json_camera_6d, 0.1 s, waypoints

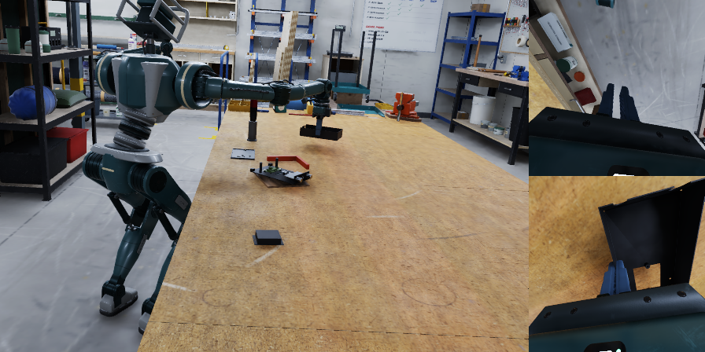R 243 -196 2148, -7 95 29, 35 -25 90, 1. L -495 -437 2408, -6 95 30, -87 -20 45, 12. Base. Camera 511, 6 -95 -30
{"right": {"position": [0.243, -0.196, 2.148], "rotation": [-0.936, -0.165, 0.312, 0.346, -0.249, 0.905], "gripper": 0.001}, "left": {"position": [-0.495, -0.437, 2.408], "rotation": [-0.489, 0.231, -0.841, -0.870, -0.200, 0.451], "gripper": 0.012}, "base": [0.000, 0.000, 0.000]}

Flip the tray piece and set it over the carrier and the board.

{"right": {"position": [0.244, -0.214, 2.143], "rotation": [-0.933, -0.168, 0.320, 0.354, -0.254, 0.900], "gripper": 0.000}, "left": {"position": [-0.495, -0.441, 2.407], "rotation": [-0.490, 0.230, -0.841, -0.869, -0.203, 0.451], "gripper": 0.012}, "base": [0.000, 0.000, 0.000]}
